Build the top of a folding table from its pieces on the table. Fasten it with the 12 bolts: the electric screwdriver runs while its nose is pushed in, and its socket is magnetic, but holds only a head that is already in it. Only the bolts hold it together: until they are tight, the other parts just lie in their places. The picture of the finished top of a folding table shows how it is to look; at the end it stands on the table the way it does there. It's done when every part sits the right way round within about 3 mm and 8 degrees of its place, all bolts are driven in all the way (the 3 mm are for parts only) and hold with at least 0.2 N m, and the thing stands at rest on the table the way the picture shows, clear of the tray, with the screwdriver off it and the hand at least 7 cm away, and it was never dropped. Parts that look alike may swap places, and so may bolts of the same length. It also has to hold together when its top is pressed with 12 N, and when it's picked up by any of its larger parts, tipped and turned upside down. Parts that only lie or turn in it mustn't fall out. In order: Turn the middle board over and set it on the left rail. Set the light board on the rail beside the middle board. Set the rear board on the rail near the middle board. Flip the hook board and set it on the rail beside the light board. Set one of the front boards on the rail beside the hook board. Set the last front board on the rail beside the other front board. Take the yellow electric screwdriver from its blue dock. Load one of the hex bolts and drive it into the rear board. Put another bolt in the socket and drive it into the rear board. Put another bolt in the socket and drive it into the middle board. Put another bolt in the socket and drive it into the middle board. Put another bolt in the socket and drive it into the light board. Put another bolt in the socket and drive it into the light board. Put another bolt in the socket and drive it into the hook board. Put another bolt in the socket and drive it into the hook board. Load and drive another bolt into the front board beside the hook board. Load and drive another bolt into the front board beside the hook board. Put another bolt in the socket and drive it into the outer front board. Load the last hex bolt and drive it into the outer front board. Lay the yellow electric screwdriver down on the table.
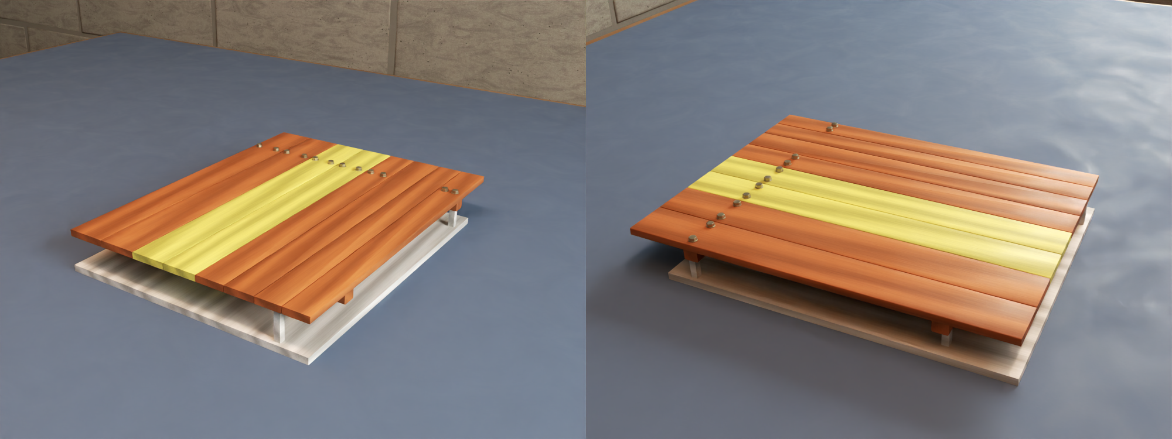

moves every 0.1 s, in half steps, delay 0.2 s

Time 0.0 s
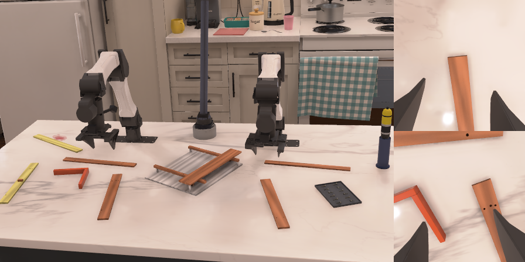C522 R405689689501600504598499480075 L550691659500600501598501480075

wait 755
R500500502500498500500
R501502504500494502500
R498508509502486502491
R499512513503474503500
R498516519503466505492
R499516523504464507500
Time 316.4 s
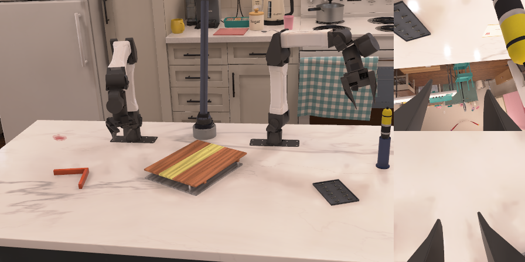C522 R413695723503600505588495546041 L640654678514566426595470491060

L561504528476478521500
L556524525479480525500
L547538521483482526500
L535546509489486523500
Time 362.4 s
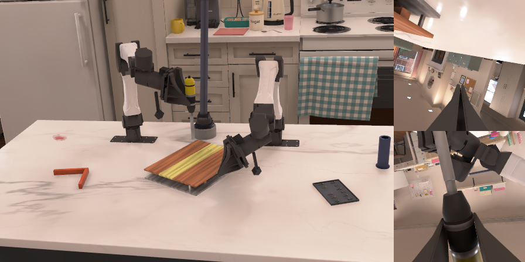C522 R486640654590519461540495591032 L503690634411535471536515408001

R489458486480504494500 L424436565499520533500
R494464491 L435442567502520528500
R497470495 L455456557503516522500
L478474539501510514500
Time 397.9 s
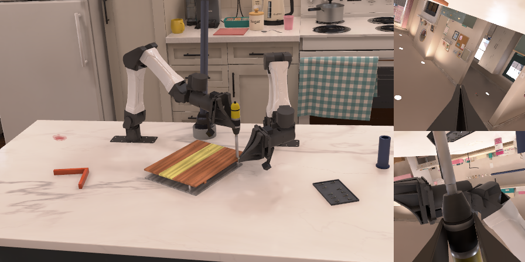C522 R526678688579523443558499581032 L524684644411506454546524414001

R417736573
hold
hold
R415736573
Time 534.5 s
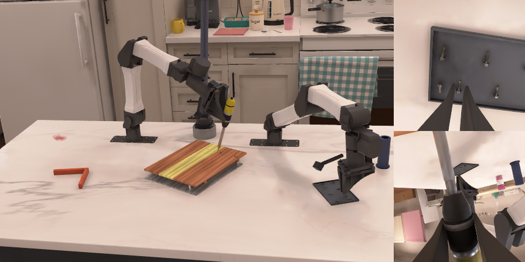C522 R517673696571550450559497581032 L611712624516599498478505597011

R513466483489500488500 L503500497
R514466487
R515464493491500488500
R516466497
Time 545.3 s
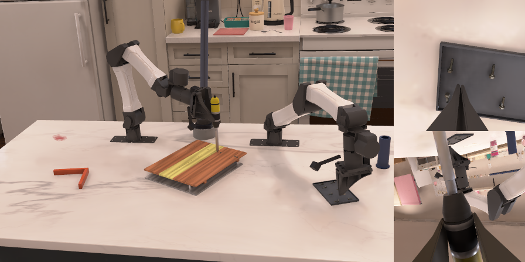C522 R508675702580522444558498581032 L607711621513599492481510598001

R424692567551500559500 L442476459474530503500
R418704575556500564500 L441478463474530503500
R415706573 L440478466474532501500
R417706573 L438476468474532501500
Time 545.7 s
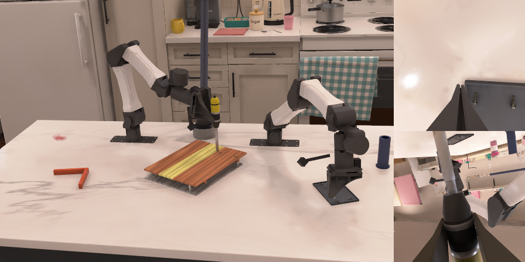C522 R508677703579523444558499581032 L594707610505596471503529596001

R418706575 L439472472474532501500
R417706573 L438472476474532501500
R419706572 L437472481474532501500
L437472483474532501500
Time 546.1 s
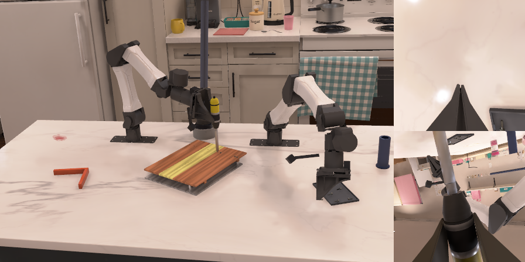C522 R508677703579523443559498581032 L582704604496589456522544587001

R420708574 L438472487474532501500
L439470491475532499500
R420708574557498566500 L437468493475532499500
L433468494473532500500
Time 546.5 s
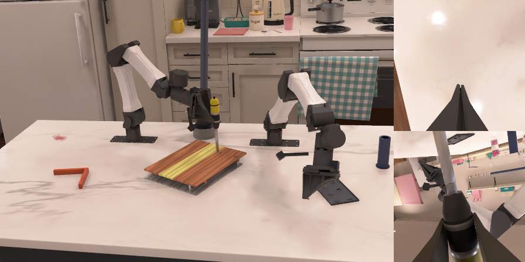C522 R508677702579523443559498581032 L570700601484581443538558572001

R420708576 L432472498473532500500
L433474504473532500500
L436474505473532500500
R420710576 L437474509473530500500
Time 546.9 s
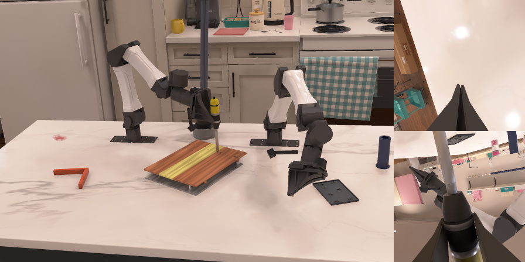C522 R508678702579523443559498581032 L557695600472571436552568552001

L439474513473530500500
L440474517473532500500
L443476518473532500500
L441476521473532500500
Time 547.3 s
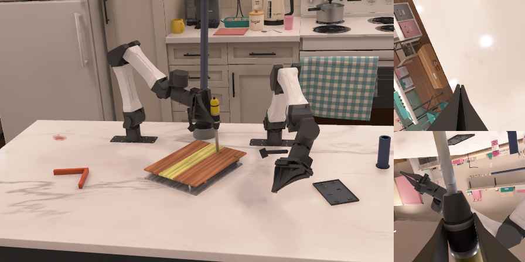C522 R508678702579523443559498581032 L545692602458560432561574529001

R420710574 L442476525473530500500
L443474529471530498500
L443474529471530498500
R420710576 L443474530471530500500
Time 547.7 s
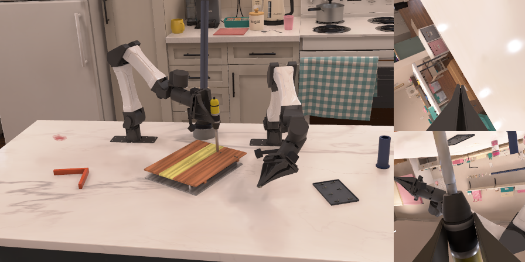C522 R508678702579523443559498581032 L534688605444549433564577503001

L444476532473530500500
L446478536471530500500
L447478538471530500500
L450478543471530500500
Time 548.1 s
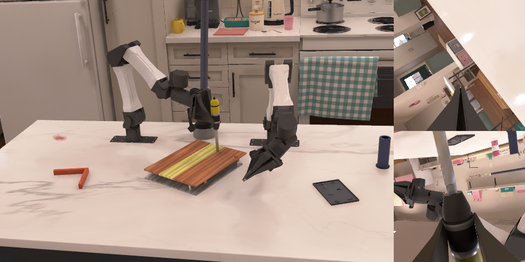C522 R508678702579523443559498581032 L523685611431538438563574476001

L452478545469528498500
L455478546469528500500
R420710576 L455480550469528500500
L458482552469528500500
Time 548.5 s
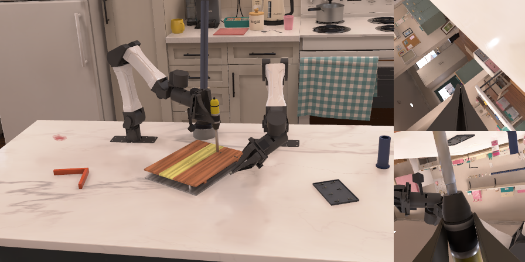C522 R508678702579523443559498581032 L513682619420528446556567451001

R420710576557498566500 L458482554469528500500
R420712576 L458482554470528502500
L463484555470526502500
R420712576 L465486557470526502500
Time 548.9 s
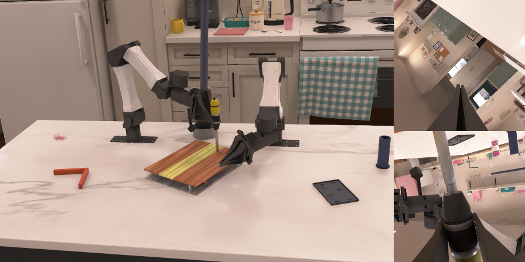C522 R508678702579523443559498581032 L505679629411518458544555430001

L463484559468526503500
L465484558468526503500
L471484555470526502500
R425700571554498562500 L479486547474522503500
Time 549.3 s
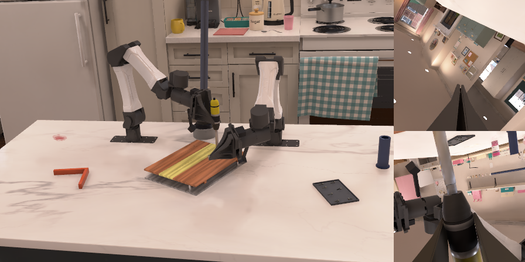C522 R508679702579523443559498581032 L498677638405511470532543415001

R437674560546498554500 L488488537480516502500
R451646549538498543500 L495492526488510502500
R463616538530498535500 L497494513492506502500
R476586530522498526500
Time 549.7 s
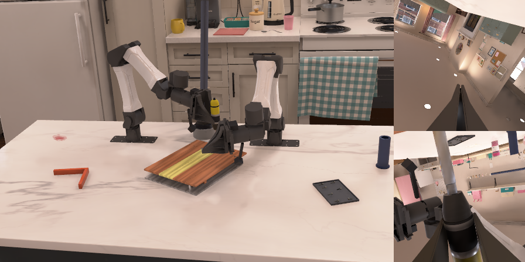C522 R508678702579523443559498581032 L493675647401505483517527405001

R483558518514498517500
R492530510508498509500
R501506506500500502500
R505494503497500497500
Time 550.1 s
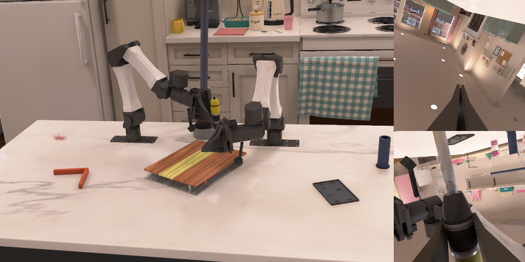C522 R508677702580521443559498581032 L493674649401504486514523404001

R504492499
hold
R504492499
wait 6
R502500502498498500500
R495524507506498507500
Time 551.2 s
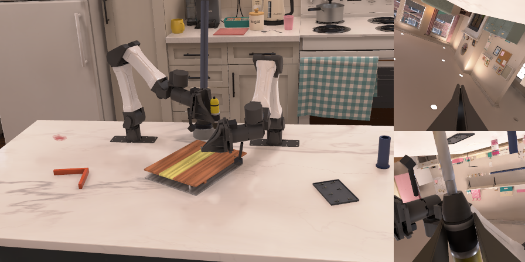C522 R508676703579520443559498581032 L493674649401504486514523404001

R488552513511500514500
R479584525520498524500
R466616532527498533500
R454644543538500543500
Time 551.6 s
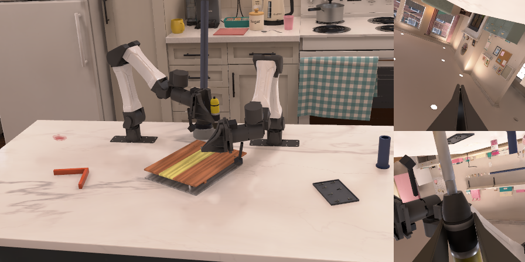C522 R508677703580521443559498581032 L493674649401504486514523404001

R442670553546500552500
R427698562554500560500
R419716572559498565500
R418716575559498565500
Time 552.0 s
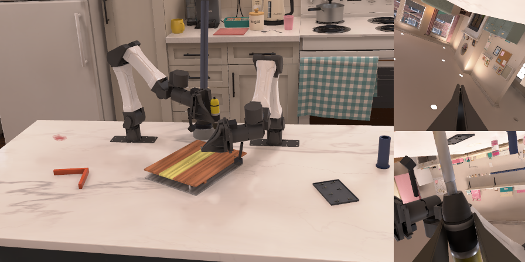C522 R508678703579522443559499581032 L493674649401504486514523404001

hold
hold
R421704572558502561500
R433678561550502553500
